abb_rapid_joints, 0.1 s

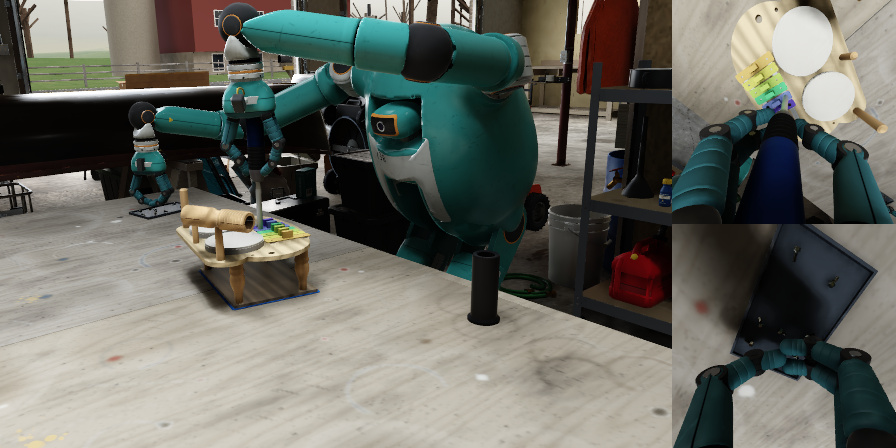R joints 53 58 -6 67 -126 101 49, 538 -506 21, 0 0 -100, -65 76 -1, 0, tips 0 -7 129, 12 4 130, -12 5 130. L joints 109 44 -65 73 -87 102 8, 575 102 205, -5 2 -100, 69 -72 -4, 17, tips 0 18 145, 12 -18 146, -12 -15 147. Torso joints 417. Base. Camera 1105 1008 383, -59 -76 -26, -79 62 -3
T_ROB_R: MoveAbsJ [53.1,58.0,-5.6,67.5,-125.7,101.4,48.6], vmax, fine, tool0;
T_ROB_R: g_MoveTo 0.0;
T_ROB_R: Set_thumb [0.0,-6.5,128.7];
T_ROB_R: Set_index [11.5,4.5,129.5];
T_ROB_R: Set_middle [-11.5,5.3,130.1];
T_ROB_L: MoveAbsJ [109.3,43.8,-65.3,73.2,-87.3,101.9,7.9], vmax, fine, tool0;
T_ROB_L: g_MoveTo 17.0;
T_ROB_L: Set_thumb [0.0,17.5,144.7];
T_ROB_L: Set_index [11.5,-17.8,145.7];
T_ROB_L: Set_middle [-11.5,-15.3,146.8];
Set_torso [416.6];
Set_base [0.0,0.0,0.0];

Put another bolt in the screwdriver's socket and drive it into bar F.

T_ROB_R: MoveAbsJ [51.0,58.2,-5.4,68.0,-125.2,99.9,47.1], vmax, fine, tool0;
T_ROB_R: g_MoveTo 6.4;
T_ROB_R: Set_thumb [0.0,-12.4,129.5];
T_ROB_R: Set_index [11.5,11.0,130.4];
T_ROB_R: Set_middle [-11.5,11.2,130.9];
T_ROB_L: MoveAbsJ [109.4,43.7,-65.3,73.1,-87.3,102.0,7.9], vmax, fine, tool0;
T_ROB_L: g_MoveTo 2.0;
T_ROB_L: Set_thumb [0.0,-8.4,131.2];
T_ROB_L: Set_index [11.5,8.4,133.7];
T_ROB_L: Set_middle [-11.5,2.6,139.0];
Set_base [0.0,0.2,0.0];
